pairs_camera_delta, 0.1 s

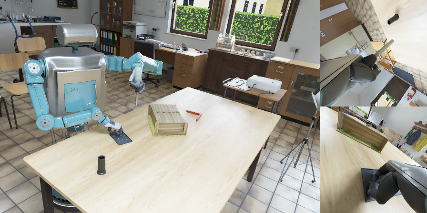R -291 191 1583, -2 79 61, 100 2 0, 0, tips 18 39 106, 19 52 108, 6 43 74. L -72 -84 1179, 68 58 -44, 72 -47 51, 0, tips 36 -65 102, 20 -35 74, 5 -35 73. Base. Camera 841, 10 -91 -40

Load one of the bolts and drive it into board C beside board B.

R: position x=+0 y=+1 z=+0 thumb thumb_x=+0 thumb_y=+1 thumb_z=-1 index index_x=+0 index_y=-3 index_z=-2 middle middle_x=+0 middle_y=+0 middle_z=-3 | L: position x=+0 y=-1 z=+0 rotation rx=+0.3 ry=-0.1 rz=+0.3 thumb thumb_x=-2 thumb_y=-9 thumb_z=-6 index index_x=+0 index_y=-7 index_z=-24 middle middle_x=+1 middle_y=-6 middle_z=-24 | base forward=+0 left=+0 turn_left=+0.0
